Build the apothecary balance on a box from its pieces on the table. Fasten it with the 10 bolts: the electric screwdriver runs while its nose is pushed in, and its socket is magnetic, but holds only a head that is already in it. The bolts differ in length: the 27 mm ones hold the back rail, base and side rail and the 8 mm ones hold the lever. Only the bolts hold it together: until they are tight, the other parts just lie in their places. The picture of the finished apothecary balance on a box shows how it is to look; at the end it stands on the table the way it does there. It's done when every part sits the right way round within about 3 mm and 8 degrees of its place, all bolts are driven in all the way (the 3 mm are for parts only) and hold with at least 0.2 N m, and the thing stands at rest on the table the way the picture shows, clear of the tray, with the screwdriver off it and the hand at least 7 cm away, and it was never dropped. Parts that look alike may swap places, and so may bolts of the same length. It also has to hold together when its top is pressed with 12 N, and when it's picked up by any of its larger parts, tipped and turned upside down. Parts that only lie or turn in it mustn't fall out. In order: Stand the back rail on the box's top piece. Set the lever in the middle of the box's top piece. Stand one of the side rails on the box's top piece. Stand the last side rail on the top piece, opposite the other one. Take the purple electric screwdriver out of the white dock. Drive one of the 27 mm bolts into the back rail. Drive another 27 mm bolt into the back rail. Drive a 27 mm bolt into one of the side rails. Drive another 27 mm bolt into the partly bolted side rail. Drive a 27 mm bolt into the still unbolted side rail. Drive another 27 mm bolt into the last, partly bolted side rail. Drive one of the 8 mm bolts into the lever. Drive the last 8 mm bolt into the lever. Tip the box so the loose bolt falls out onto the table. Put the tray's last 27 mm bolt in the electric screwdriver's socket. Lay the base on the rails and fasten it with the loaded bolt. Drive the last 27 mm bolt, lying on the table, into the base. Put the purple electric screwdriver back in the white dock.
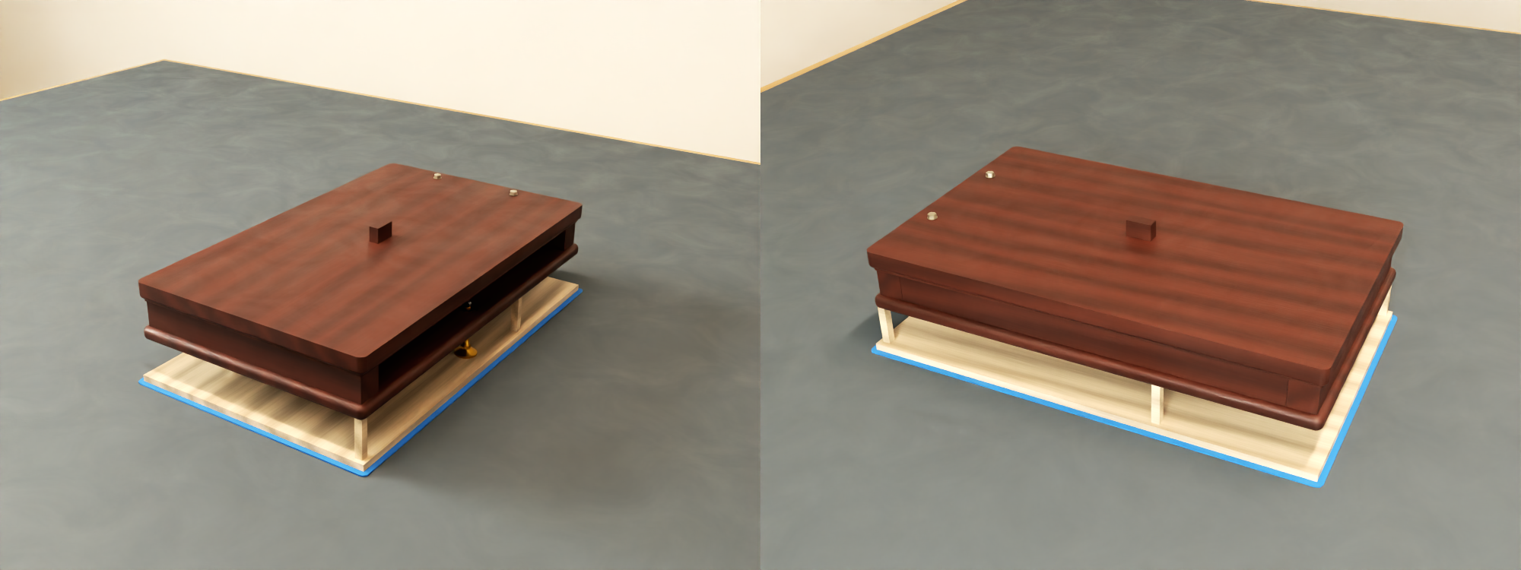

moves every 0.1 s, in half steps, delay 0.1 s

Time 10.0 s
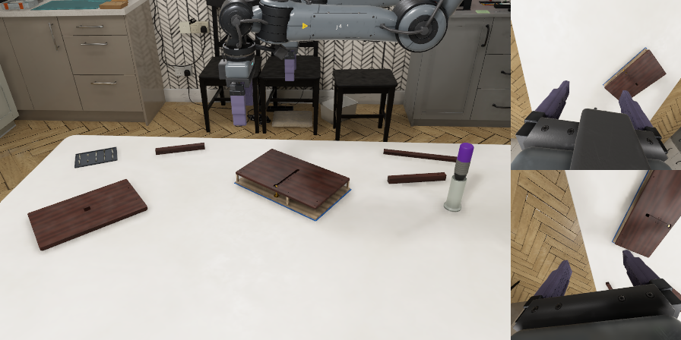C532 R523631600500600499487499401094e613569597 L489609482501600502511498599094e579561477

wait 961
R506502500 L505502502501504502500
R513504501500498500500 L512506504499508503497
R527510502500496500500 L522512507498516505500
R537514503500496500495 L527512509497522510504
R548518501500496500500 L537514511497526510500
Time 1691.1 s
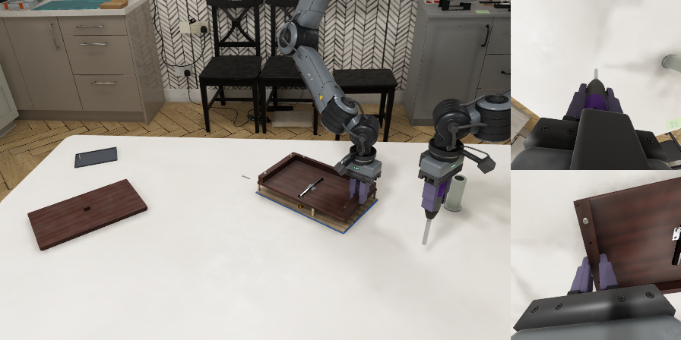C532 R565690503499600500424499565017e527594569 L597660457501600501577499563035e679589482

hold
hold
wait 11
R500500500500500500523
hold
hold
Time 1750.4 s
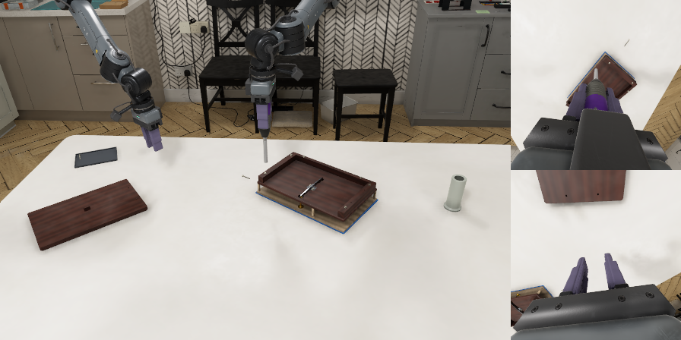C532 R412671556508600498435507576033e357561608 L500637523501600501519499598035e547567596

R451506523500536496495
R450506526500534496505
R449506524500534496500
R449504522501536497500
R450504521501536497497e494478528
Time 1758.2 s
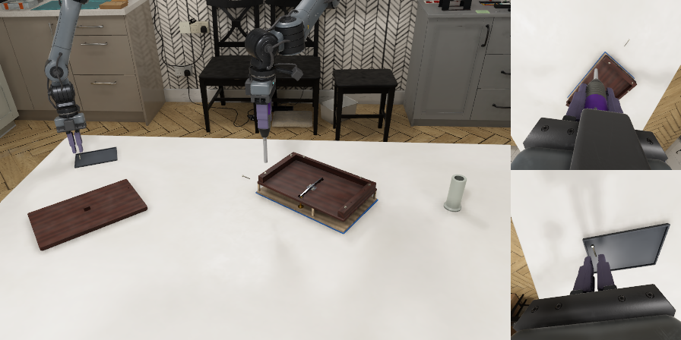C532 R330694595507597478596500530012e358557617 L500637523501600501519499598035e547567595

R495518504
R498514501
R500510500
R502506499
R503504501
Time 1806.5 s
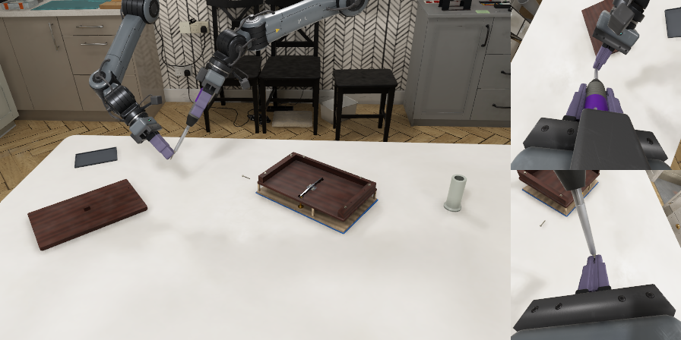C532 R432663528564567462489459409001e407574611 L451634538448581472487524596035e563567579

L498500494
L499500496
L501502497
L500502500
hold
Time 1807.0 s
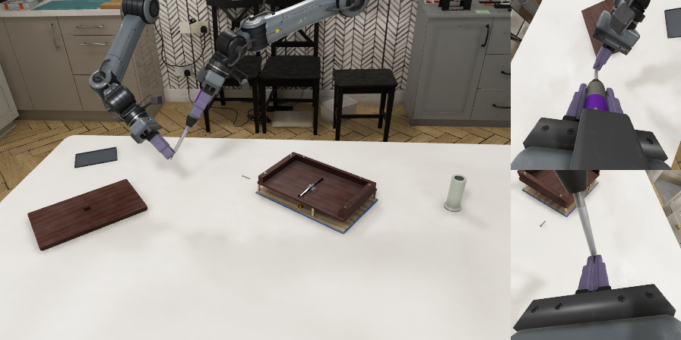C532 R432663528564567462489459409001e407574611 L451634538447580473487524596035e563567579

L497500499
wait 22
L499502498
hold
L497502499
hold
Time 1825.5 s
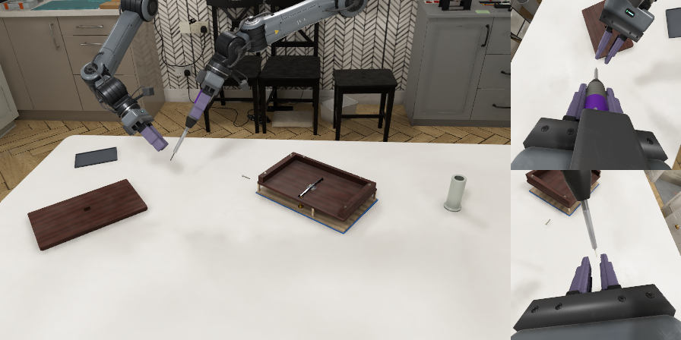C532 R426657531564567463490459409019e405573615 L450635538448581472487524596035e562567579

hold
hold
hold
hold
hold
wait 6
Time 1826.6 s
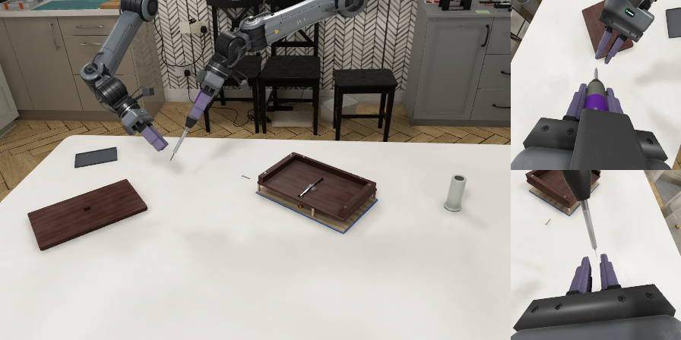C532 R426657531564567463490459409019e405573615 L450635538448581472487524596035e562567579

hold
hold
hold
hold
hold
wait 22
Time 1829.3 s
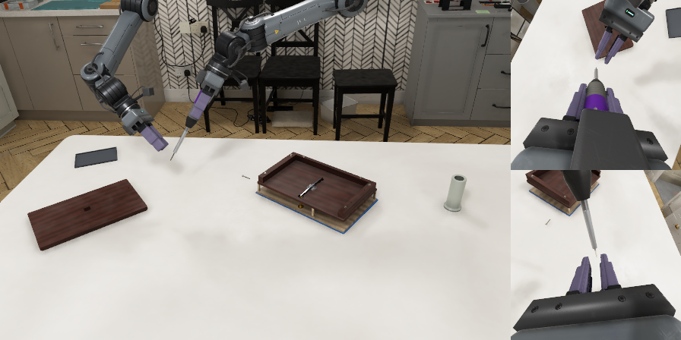C532 R426657531564567463490459409019e405573615 L450635538448581472487524596035e562567579

hold
hold
hold
hold
hold
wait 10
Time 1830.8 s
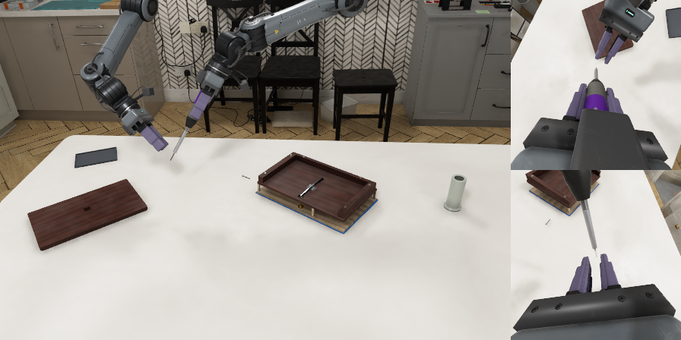C532 R426657531564567463490459409019e405573615 L450635538448581472487524596035e562567579

hold
hold
hold
hold
hold
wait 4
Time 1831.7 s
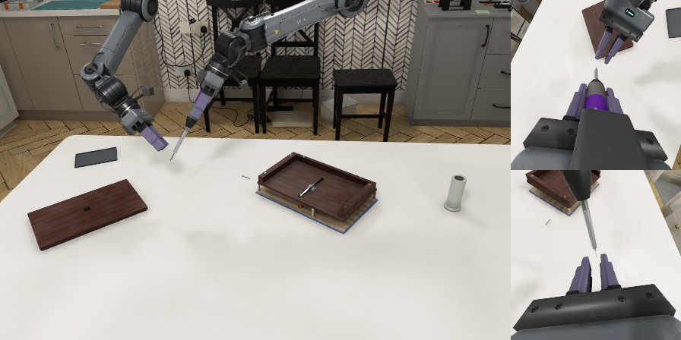C532 R426657531564567463490459409019e405573615 L450635538448581472487524596035e562567579

hold
hold
hold
hold
hold
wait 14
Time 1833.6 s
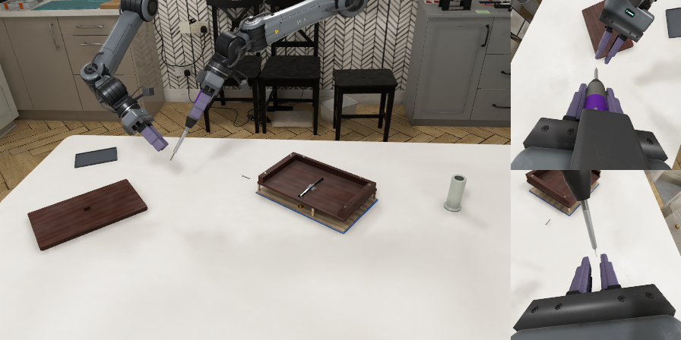C532 R426657531564567463490459409019e405573615 L450635538448581472487524596035e562567579

hold
hold
hold
hold
hold
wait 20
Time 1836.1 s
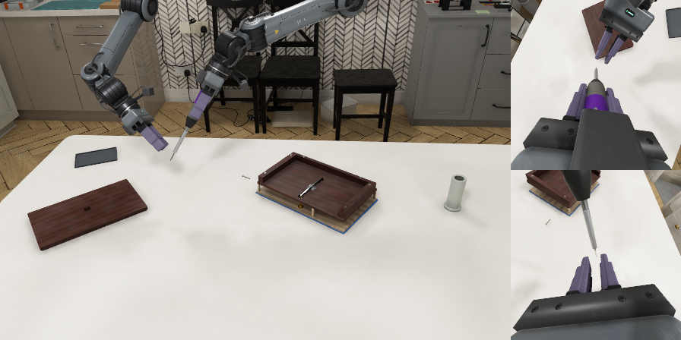C532 R426657531564567463490459409019e405573615 L450635538448581472487524596035e562567579

hold
hold
hold
hold
hold
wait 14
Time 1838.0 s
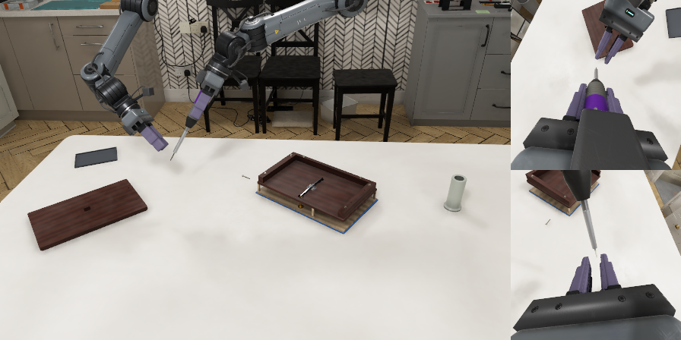C532 R426657531564567463490459409019e405573615 L450635538448581472487524596035e562567579

hold
hold
hold
hold
hold
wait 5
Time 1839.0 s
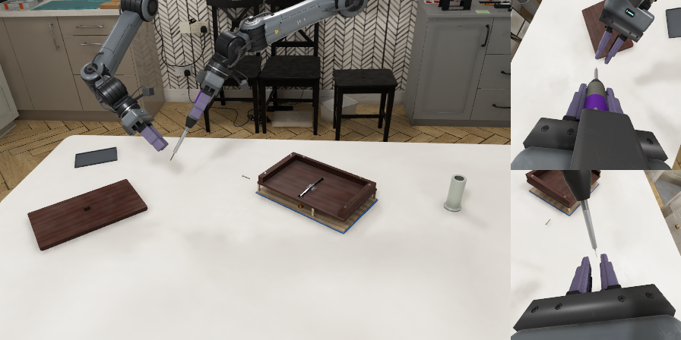C532 R426657531564567463490459409019e405573615 L450635538448581472487524596035e562567579

hold
hold
hold
hold
hold
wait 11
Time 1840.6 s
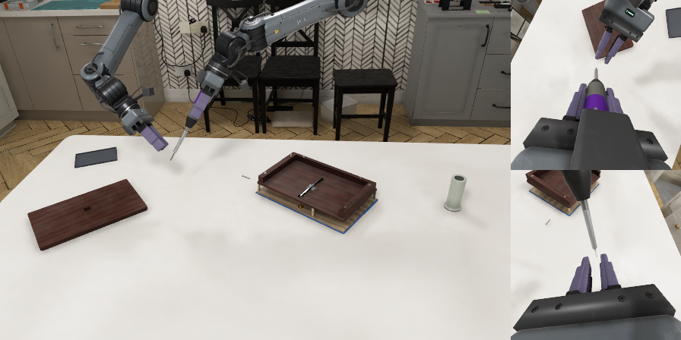C532 R426657531564567463490459409019e405573615 L450635538448581472487524596035e562567579

hold
hold
hold
hold
hold
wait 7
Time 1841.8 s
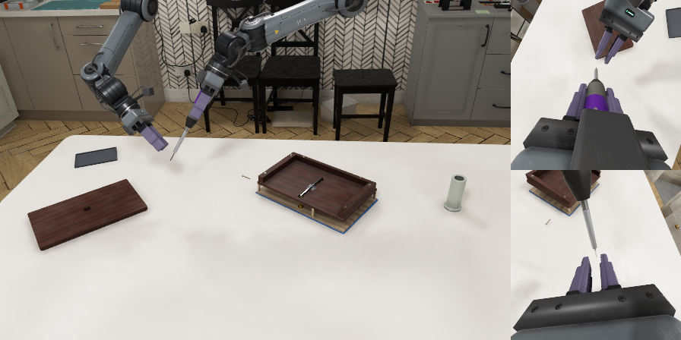C532 R426657531564567463490459409019e405573615 L450635538448581472487524596035e562567579

hold
hold
hold
hold
hold
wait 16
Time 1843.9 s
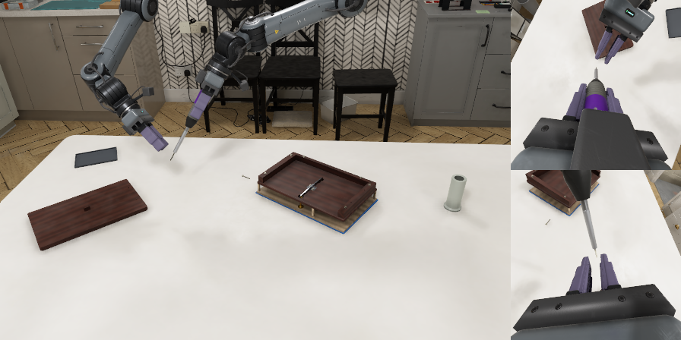C532 R426657531564567463490459409019e405573615 L450635538448581472487524596035e562567579

hold
hold
hold
hold
hold
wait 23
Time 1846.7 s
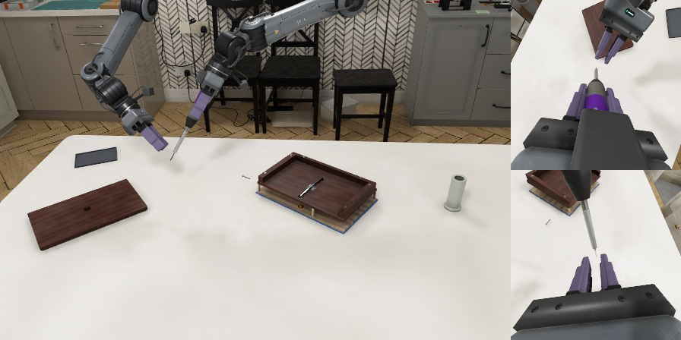C532 R426657531564567463490459409019e405573615 L450635538448581472487524596035e562567579

hold
hold
hold
hold
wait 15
R492502497501498502500 L507500497501498497500
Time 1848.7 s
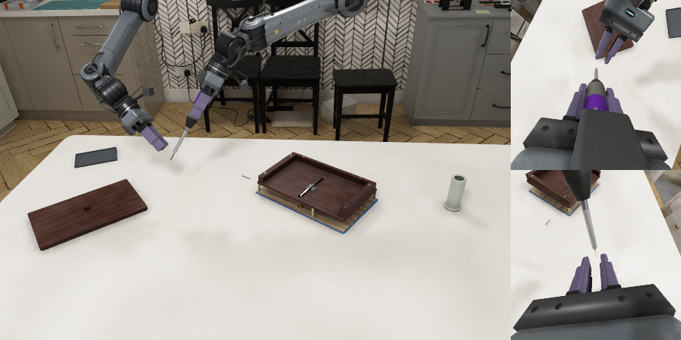C532 R426657531564567463490459409019e405573615 L450635538448581472487524596035e562567579

R480506493503496507505 L519500495503498497500
R461512489503492514500 L532500490506496493500
R448518488505488519503 L548502486510492487500
R434522485508486525500 L559502481511490485500
R425524478506484528505 L569502479512490482500
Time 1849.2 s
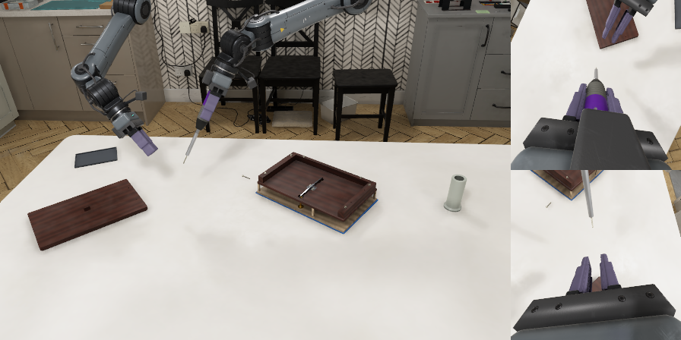C532 R417660529558576470502462408021e400574612 L459636535455586475484520597035e565566578

R422528477507482529500 L576502479514488482500
R421528479508482531500 L574502482514488482500
R423528478508482531503 L575502484516488481500
R424526476508482531505 L576502481516488481500
R422524475508482531500 L574502475514488482500
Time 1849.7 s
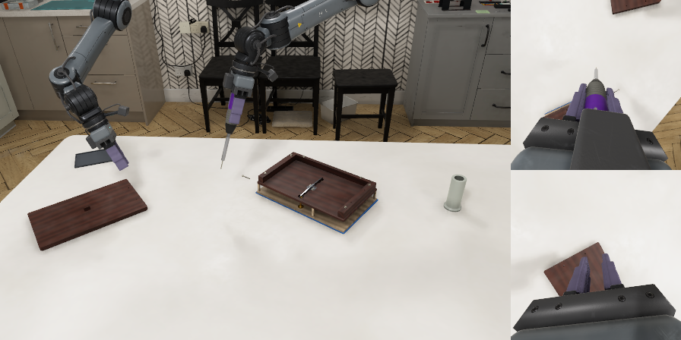C532 R395668523538591484527473408028e387575602 L480637530474595484476509597035e572561578

R420522477508482531500 L572504476514488482500
R421522479507482529500 L572504476514488482500
R423524478507482529500 L574502475514488482500
R430524480506484528500 L567502480515490483500
R438522483505486524505 L558502488513492484500
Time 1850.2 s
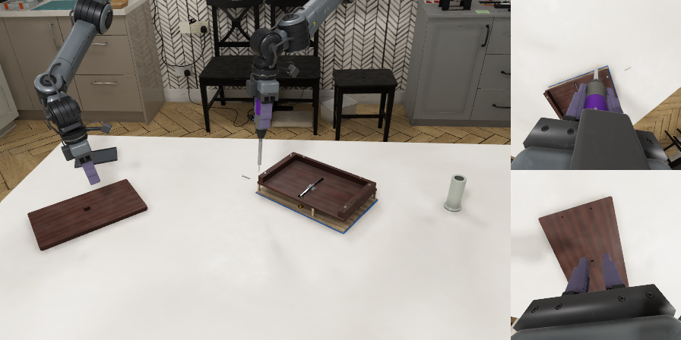C532 R373675517513599496548490413027e376574590 L500638523492600496466501594035e559563594

R454514488505490518500 L540502493508492488500
R473506491502494512500 L527502492506496493500
R488504496 L513502495
R494502500
R502500499500500500497
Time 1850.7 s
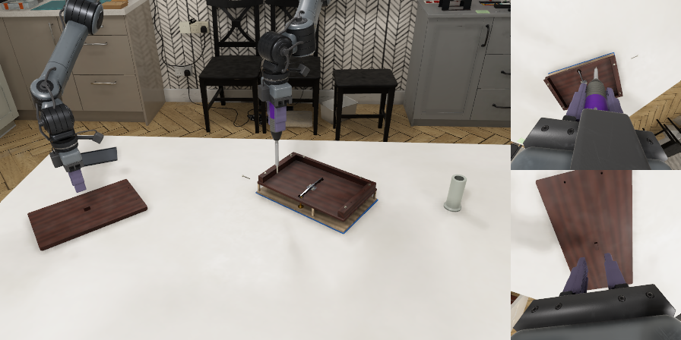C532 R363677514501600499555499416032e371572585 L508639522500600502462498593035e541566599

hold
L497498499500498500500
hold
R500500500
hold
hold
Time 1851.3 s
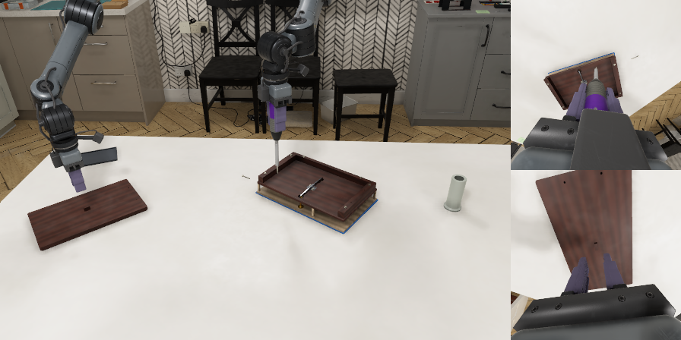C532 R364677514501600499555499416029e371572585 L509638521500600502461498592035e542566599

hold
hold
hold
hold
hold
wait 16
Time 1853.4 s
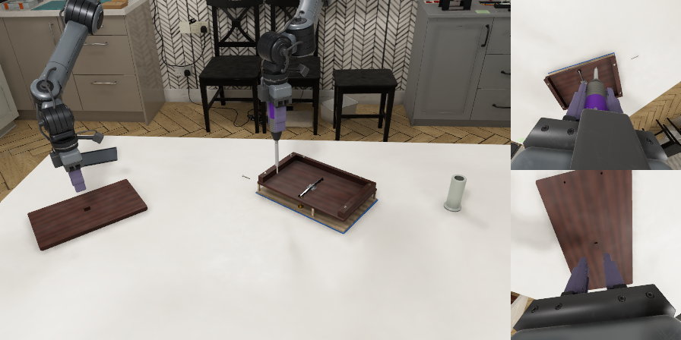C532 R364677514501600499555499416029e371572585 L508638521500600502461498592035e542566599

hold
hold
hold
hold
hold
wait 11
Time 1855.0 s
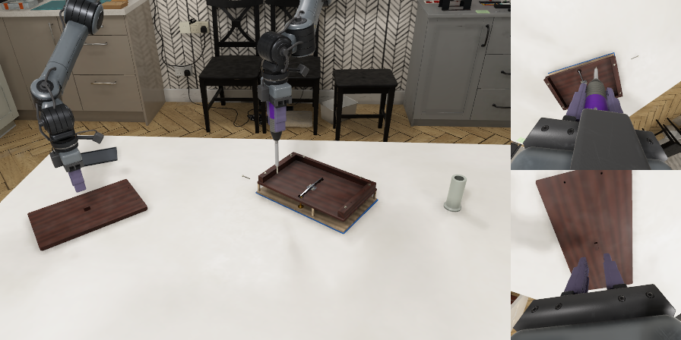C532 R364677514501600499555499416029e371572585 L508638521500600502461498592035e542566599

hold
hold
hold
hold
hold
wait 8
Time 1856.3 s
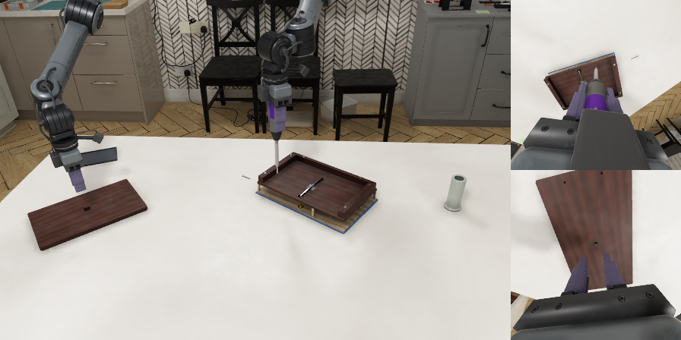C532 R364677514501600499555499416029e371572585 L508638521500600502461498592035e542566599

hold
hold
hold
hold
hold
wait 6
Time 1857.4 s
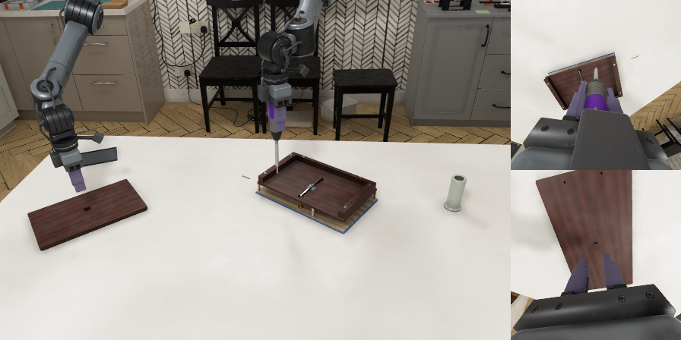C532 R364677514501600499555499416029e371572585 L508638521500600502461498592035e542566599

hold
hold
hold
hold
hold
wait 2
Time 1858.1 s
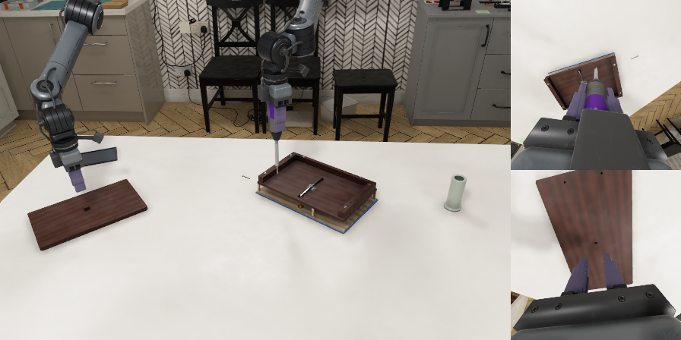C532 R364677514501600499555499416029e371572585 L508638521500600502461498592035e542566599

hold
hold
hold
hold
hold
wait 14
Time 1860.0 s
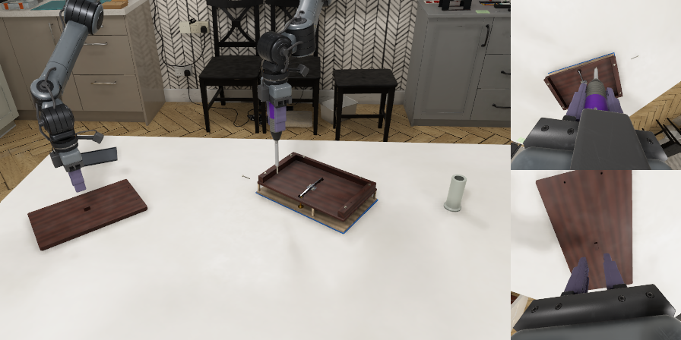C532 R364677514501600499555499416029e371572585 L508638521500600502461498592035e542566599

hold
hold
hold
hold
hold
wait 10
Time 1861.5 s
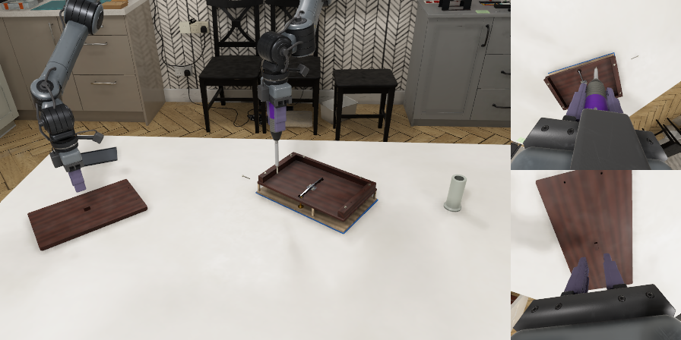C532 R364677514501600499555499416029e371572585 L508638521500600502461498592035e542566599

hold
hold
hold
hold
hold
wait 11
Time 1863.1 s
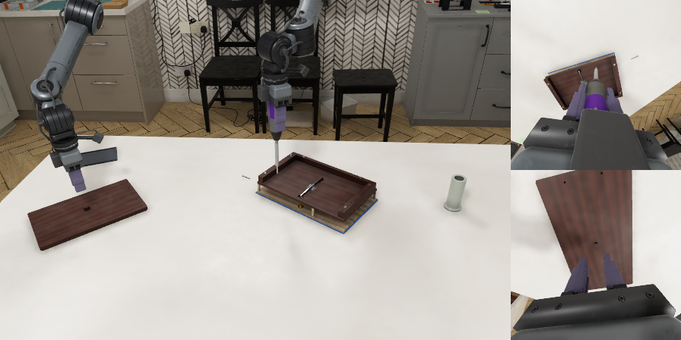C532 R364677514501600499555499416029e371572585 L508638521500600502461498592035e542566599

hold
hold
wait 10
R500502500
R502508499
R502518499
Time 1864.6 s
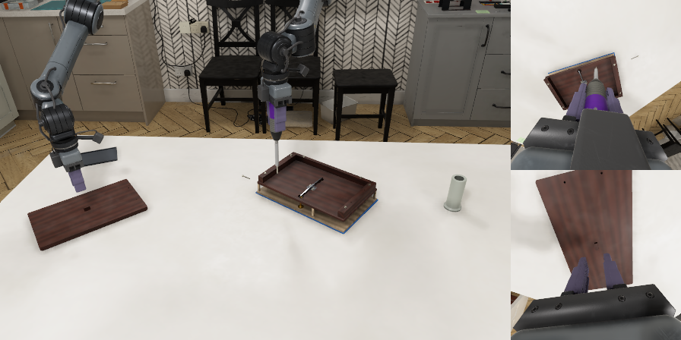C532 R364678514501600499555499416029e371572585 L508638521500600502461498592035e542566599

R500530500
R500538500
R501540502
R501536502
R499524498
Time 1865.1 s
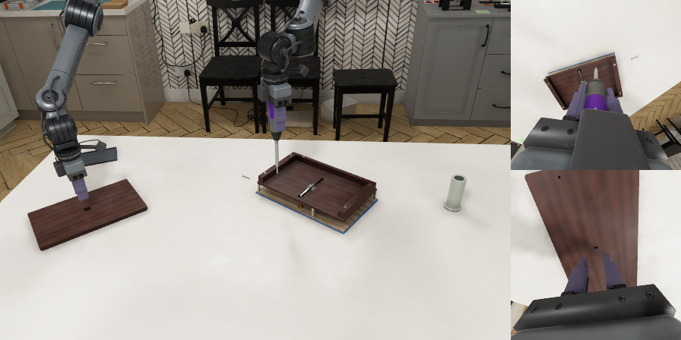C532 R364686514501600499555499416029e372573579 L508638521500600502461498592035e542566599

R500514496
hold
R501502502
hold
R500500500
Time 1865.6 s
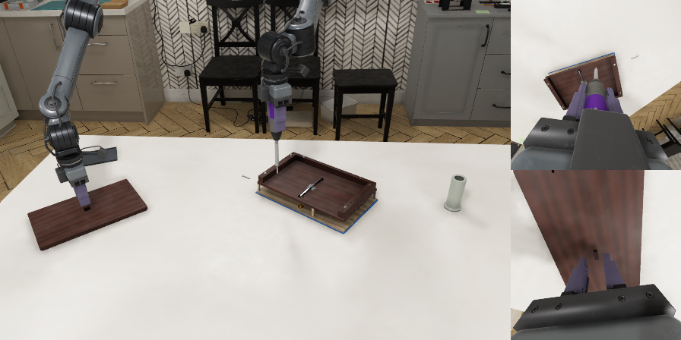C532 R364690514501600499555499416029e373573576 L508638521500600502461498592035e542566599

hold
hold
hold
hold
hold
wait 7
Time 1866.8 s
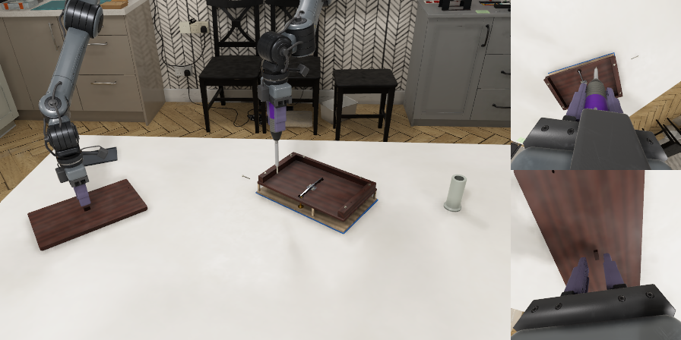C532 R364690514501600499555499416029e373573576 L508638521500600502461498592035e542566599

hold
hold
hold
hold
hold
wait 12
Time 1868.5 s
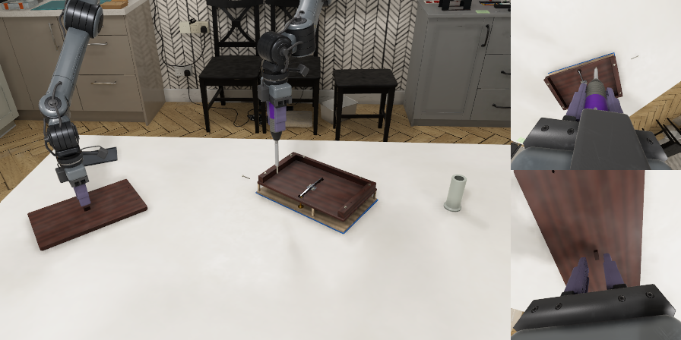C532 R364690514501600499555499416029e373573576 L508638521500600502461498592035e542566599

hold
hold
hold
hold
hold
hold
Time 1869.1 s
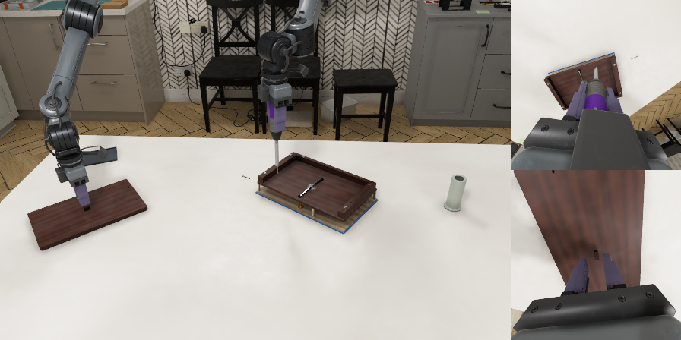C532 R364690514501600499555499416029e373573576 L508638521500600502461498592035e542566599

hold
hold
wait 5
R500502500
R502508499
R504514499
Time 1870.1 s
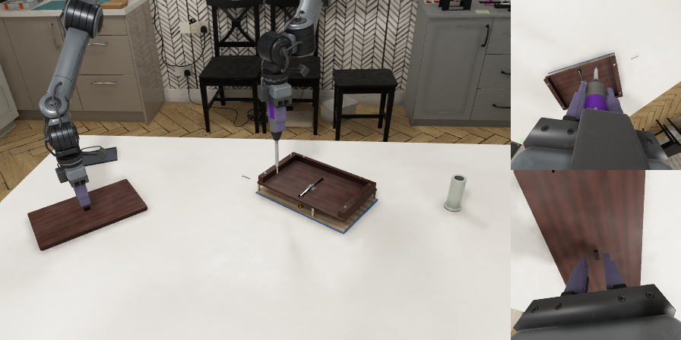C532 R364690514501600499555499416029e373573576 L508638521500600502461498592035e542566599

R502520499
R498526501
R500526500
R502520499
R500512500
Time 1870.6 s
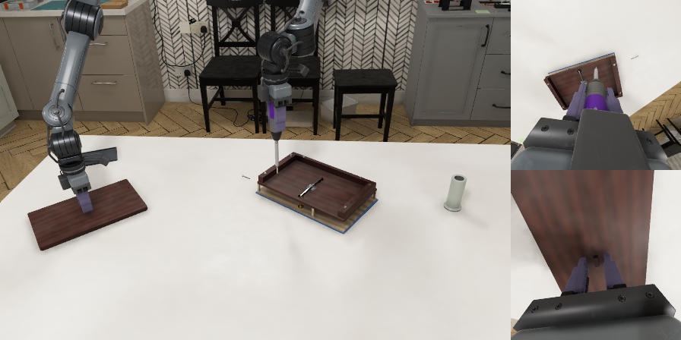C532 R364696514501600499555499416029e376573570 L508638521500600502461498592035e542566599

R500506500
hold
hold
R500500500
hold
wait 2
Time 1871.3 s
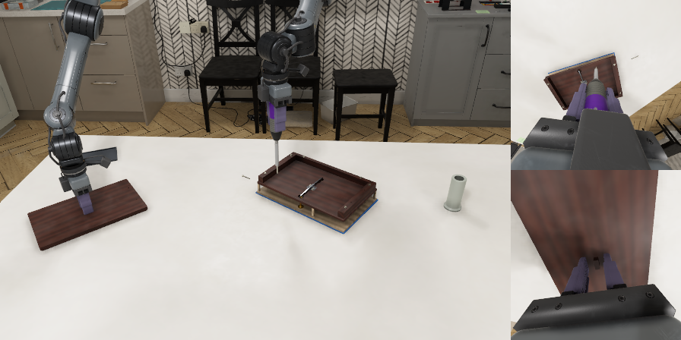C532 R364698514501600499555499416029e376573568 L508638521500600502461498592035e542566599

hold
hold
hold
hold
hold
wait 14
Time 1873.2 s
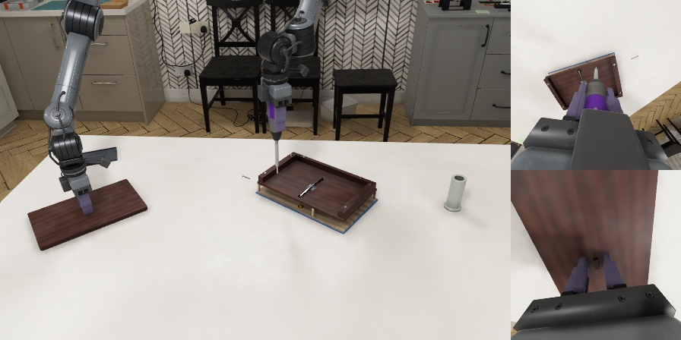C532 R364698514501600499555499416029e376573568 L508638521500600502461498592035e542566599

hold
hold
hold
hold
hold
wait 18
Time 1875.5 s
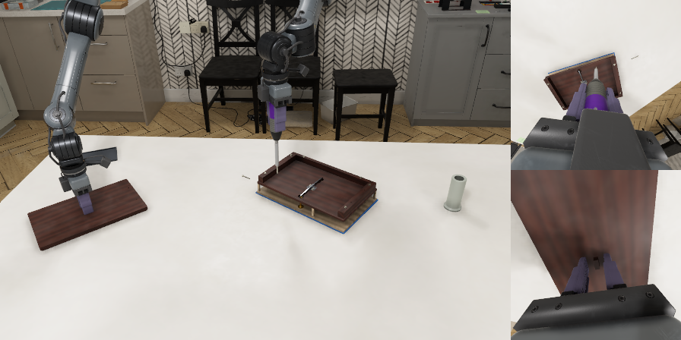C532 R364698514501600499555499416029e376573568 L508638521500600502461498592035e542566599

hold
hold
hold
hold
hold
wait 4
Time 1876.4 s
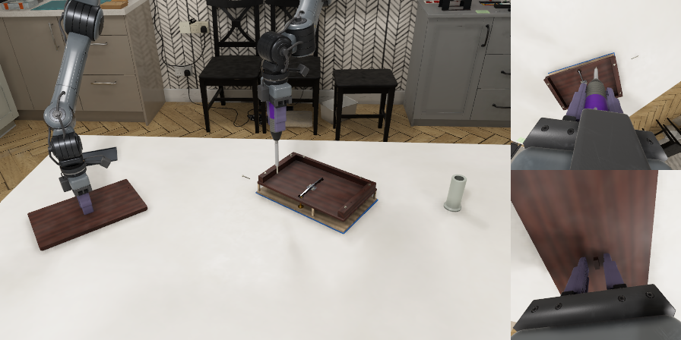C532 R364698514501600499555499416029e376573568 L508638521500600502461498592035e542566599

hold
hold
hold
hold
hold
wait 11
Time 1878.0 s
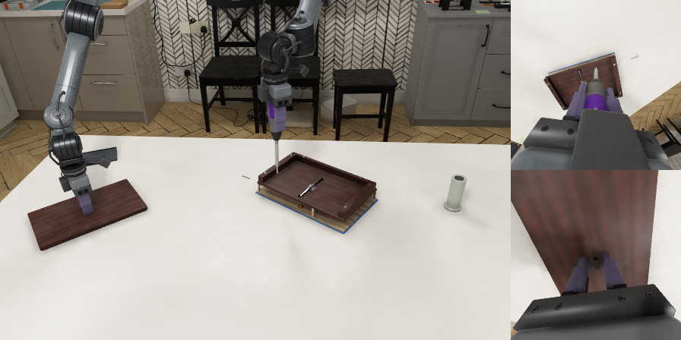C532 R364698514501600499555499416029e376573568 L508638521500600502461498592035e542566599

hold
hold
hold
hold
hold
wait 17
